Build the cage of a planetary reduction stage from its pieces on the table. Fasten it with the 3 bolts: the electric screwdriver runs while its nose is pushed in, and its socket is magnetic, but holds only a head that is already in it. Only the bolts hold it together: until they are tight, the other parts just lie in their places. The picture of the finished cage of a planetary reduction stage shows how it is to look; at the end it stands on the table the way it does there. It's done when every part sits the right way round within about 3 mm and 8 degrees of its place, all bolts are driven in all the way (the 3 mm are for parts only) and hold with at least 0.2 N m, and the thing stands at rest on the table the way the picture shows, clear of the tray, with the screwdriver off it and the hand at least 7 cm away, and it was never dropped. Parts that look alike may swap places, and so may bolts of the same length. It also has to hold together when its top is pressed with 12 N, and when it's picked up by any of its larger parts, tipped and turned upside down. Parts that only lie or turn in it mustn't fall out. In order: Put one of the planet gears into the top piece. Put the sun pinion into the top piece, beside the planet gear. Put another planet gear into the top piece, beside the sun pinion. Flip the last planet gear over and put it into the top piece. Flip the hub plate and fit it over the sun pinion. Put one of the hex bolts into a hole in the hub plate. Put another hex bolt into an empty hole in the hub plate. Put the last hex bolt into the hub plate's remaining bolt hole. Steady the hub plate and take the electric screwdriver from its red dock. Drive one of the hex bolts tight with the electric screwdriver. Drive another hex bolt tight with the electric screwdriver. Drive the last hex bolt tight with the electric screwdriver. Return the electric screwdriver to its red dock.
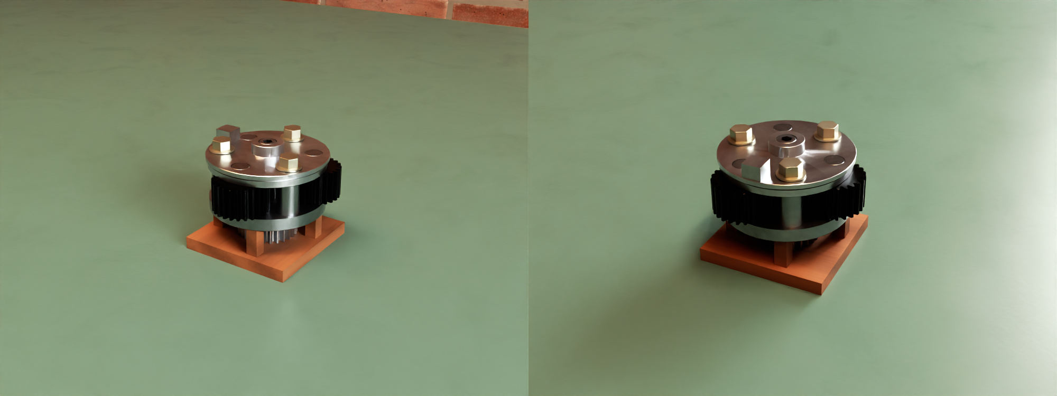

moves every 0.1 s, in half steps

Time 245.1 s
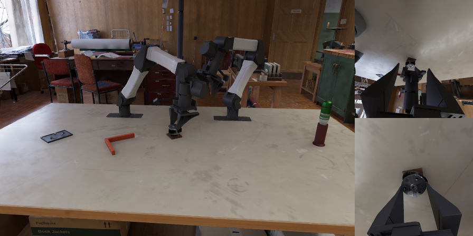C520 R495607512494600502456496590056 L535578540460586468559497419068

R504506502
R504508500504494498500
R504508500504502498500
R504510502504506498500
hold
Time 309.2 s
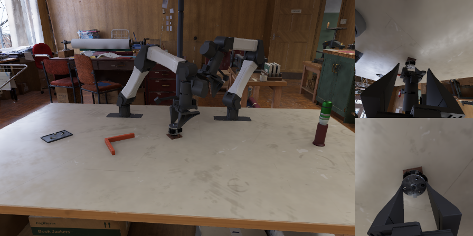C520 R495606512493600500455496589056 L535578540461586468559497419068

R500498496
R498496496496498496500
R498494496496498496500
hold
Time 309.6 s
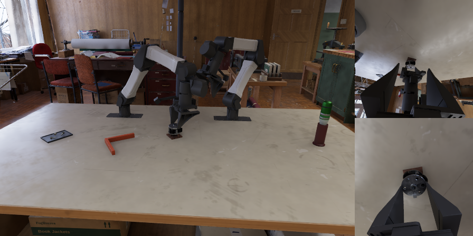C520 R495606511494600499455499589056 L535578540461586468559497419068

R500496500
hold
R498496500
hold
R498496500498500500500
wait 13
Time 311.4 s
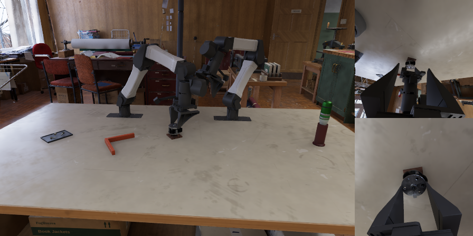C520 R495606511495600498455499589056 L535578540461586468559497419068

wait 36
R498496498
hold
R496496496
R496496494
R496496496
R496496496
hold
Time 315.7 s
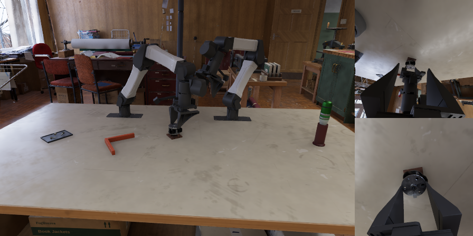C520 R495606511495600498455499589056 L535578540461586468559497419068

hold
hold
hold
hold
hold
hold
hold
hold
hold
hold
hold
R498496496
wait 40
R496496500
hold
R496498500
hold
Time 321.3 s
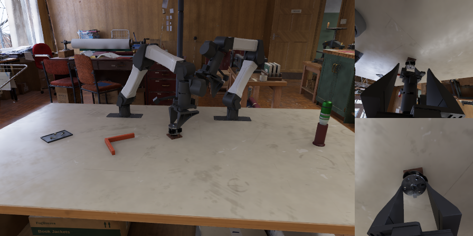C520 R495606511495600498455500589056 L535578540461586468559497419068

hold
R496496500
hold
hold
hold
hold
hold
hold
hold
hold
hold
hold
hold
hold
hold
hold
hold
hold
hold
hold
hold
hold
hold
hold
hold
hold
hold
hold
hold
hold
hold
hold
hold
hold
hold
hold
hold
hold
hold
hold
hold
hold
hold
hold
hold
hold
hold
hold
hold
hold
hold
hold
hold
hold
R498496502
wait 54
R496498502
hold
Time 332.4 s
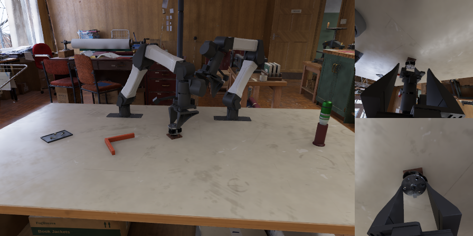C520 R495606512495600498455500589056 L535578540461586468559497419068

R496500502
hold
hold
R496498500498498500500
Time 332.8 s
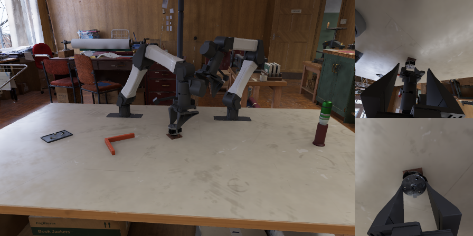C520 R495606512495600498455500589056 L535578540461586468559497419068

R496500500
R494500500500502502500
R494500500500506502500
R494500500500510502500
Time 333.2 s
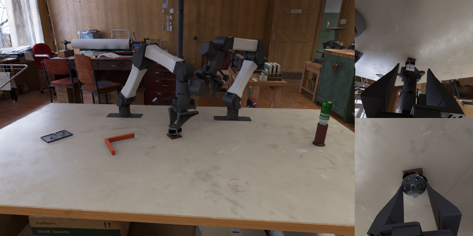C520 R494607512496600498456500590056 L535578540461586468559497419068

R496502500
R498502504500502502500
R498500504500494502500
R496502502500488502500
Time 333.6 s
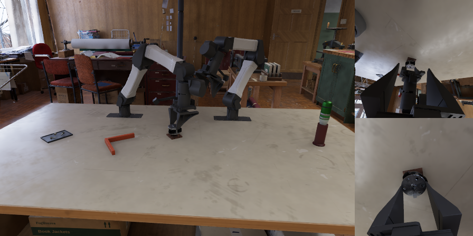C520 R495607512496600497456501590056 L535578540461586468559497419068

R496504502502492502500
R494506500502500502500
R494504502500506502500
R494504502500510502500
